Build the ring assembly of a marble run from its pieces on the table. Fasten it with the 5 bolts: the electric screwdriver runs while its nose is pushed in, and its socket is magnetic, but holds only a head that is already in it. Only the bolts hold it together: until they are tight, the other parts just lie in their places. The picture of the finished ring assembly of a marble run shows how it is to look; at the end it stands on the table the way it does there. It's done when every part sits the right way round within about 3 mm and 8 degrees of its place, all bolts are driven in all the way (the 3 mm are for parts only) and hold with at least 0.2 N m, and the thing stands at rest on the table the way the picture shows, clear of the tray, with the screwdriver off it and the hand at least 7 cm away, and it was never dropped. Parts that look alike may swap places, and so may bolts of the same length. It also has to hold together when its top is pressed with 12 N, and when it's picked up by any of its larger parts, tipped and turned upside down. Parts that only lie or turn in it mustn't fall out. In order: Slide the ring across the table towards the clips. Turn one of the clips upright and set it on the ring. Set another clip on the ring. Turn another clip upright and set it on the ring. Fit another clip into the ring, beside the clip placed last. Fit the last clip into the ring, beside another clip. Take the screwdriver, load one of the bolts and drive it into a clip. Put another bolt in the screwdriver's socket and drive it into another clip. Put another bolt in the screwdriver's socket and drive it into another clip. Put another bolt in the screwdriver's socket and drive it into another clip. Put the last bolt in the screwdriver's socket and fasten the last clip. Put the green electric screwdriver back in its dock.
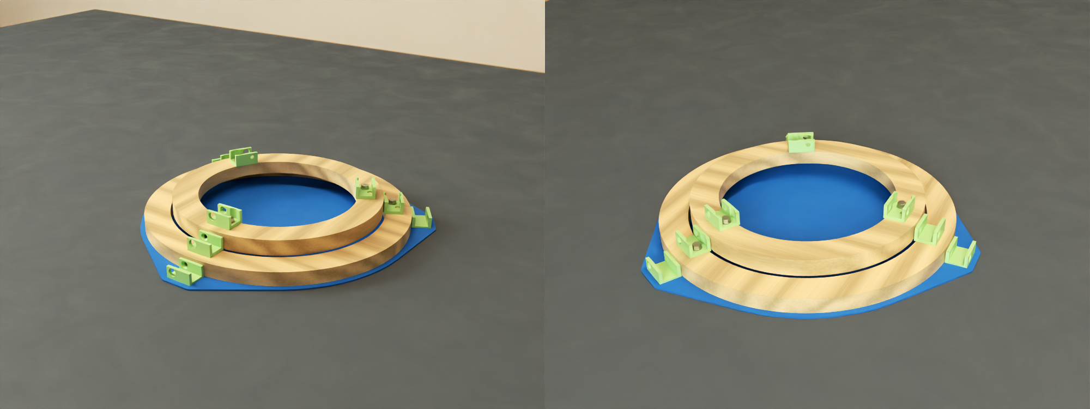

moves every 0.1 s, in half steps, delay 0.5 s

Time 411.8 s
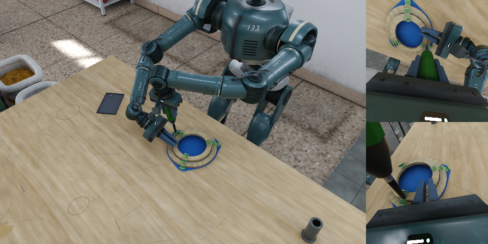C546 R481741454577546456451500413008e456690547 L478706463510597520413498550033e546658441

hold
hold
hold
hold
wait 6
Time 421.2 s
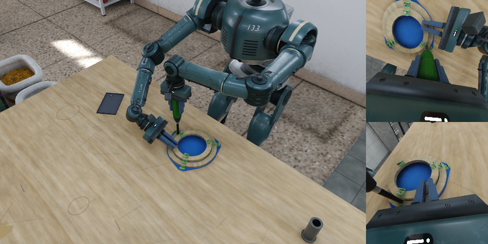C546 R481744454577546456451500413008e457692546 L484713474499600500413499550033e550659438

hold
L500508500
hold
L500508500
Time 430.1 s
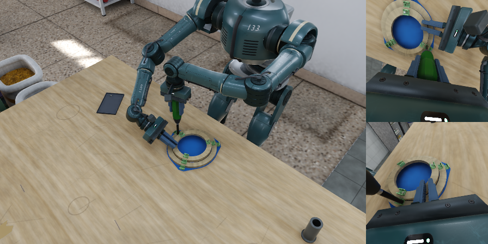C546 R481744454577546456451500413008e457692545 L483715474499600499413500549034e550660438

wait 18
R499510501
L500512500
L500510500
L500504500
L500498500
L500488500
L501478501
R500508503 L501462501
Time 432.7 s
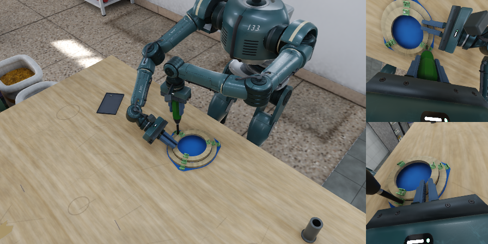C546 R481744454577545456451500413008e457692545 L483715474499600499413500550034e550660438

R501502504 L500446500
R497492505 L499444499
R494478508501498504500 L499444499
R482466522504492507500 L500454500
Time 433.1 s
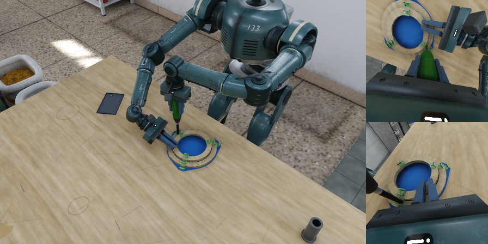C546 R481744454578545456451500413008e457692545 L484713474499600500413500550034e550659438

R468464539506486513500 L500470500
R448470559509478519500 L500486500
R432476574510472523500
R423486585510468526500
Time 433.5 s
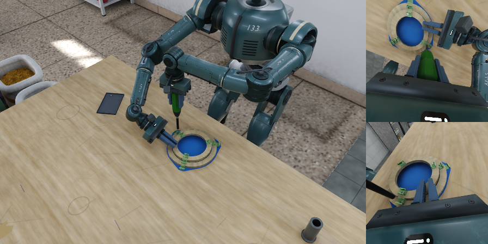C546 R480742455577547457451500413008e456691547 L484702474500600500413500550034e550653439

R420496590508466527500
R418502594507466529500
R417506593507466532500e483462523
R415506591505466530500 L501498501
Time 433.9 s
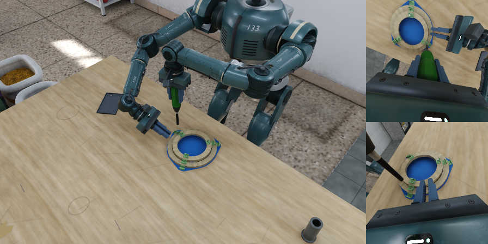C546 R470736466576558470464499407008e450682551 L484698474500600500413500550034e549651439

R415504588502464530500
R415504588501466531500
R414504590499466533500
R414506590497466530500
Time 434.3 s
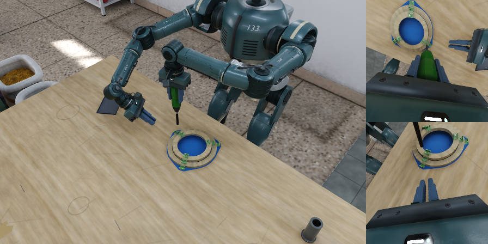C546 R453735485566574491487499401008e447674556 L483698474500600500413500550034e549651439

R414504587494466529500
R414504584492466531500e492474560
R414502584491466529500
R416506583490466528500
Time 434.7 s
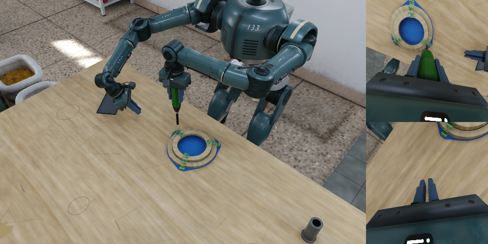C546 R435736503548587505511499401008e444669564 L484698474500600500413500550034e550651439

R414512581487468528500
R419518574486468526500
R425524569487470525500
R443528553490476519500
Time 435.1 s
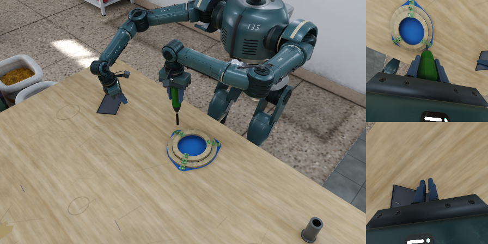C546 R417737521527596509536499407008e442664577 L484698474500600500413500550034e550650439

R460530536492484512500
R476524518495492507500
R491518508497498503500
R499508501
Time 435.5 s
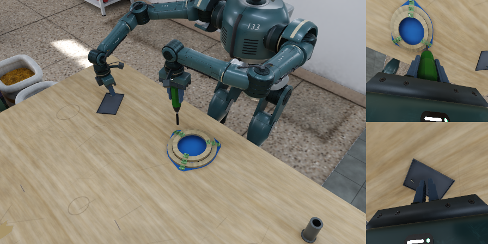C546 R400740537507600504556499417008e443664591 L484698474500600500413500550034e550651439

hold
hold
hold
hold
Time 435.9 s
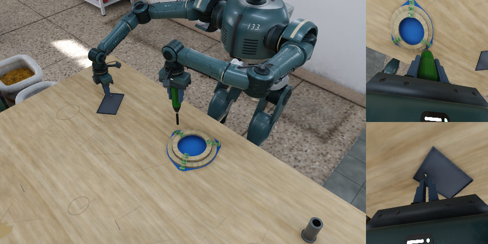C546 R395745542501600500563500422008e444666594 L484698474500600500413500550034e550651439

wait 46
R500504500
R501508501
R501512501
R501512501
R501512501
R501510501
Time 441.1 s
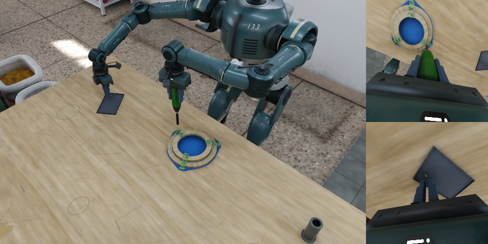C546 R395746542501600500562499422008e444666593 L484698474500600500413500550034e550651439

R501510501500502500500
R500510500
R500510500
R500506500
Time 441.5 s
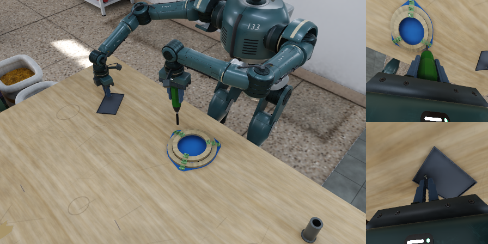C546 R395749542501600500562499422008e444667593 L484698474500600500413500550034e550651439

R500504500
R500504500
R500506500
R500508500
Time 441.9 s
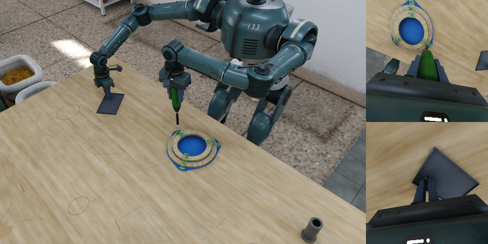C546 R395751542501600500562499421008e444668593 L484698474500600500413500550034e550651439

R500500500
hold
hold
hold
hold
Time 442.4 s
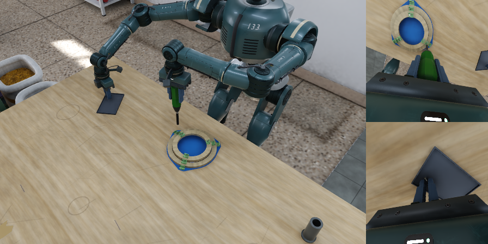C546 R395751542501600500562499421008e444668592 L484698474499600500413500550034e550650439

hold
R500500500500500500492
hold
hold
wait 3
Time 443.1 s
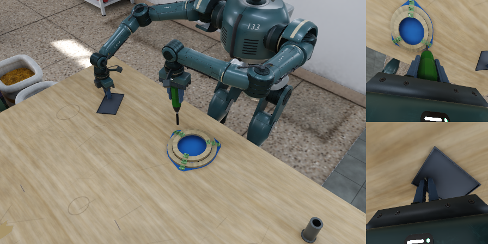C546 R395751542501600500562499421008e444668592 L484698474500600500413500550034e550651439

hold
hold
hold
hold
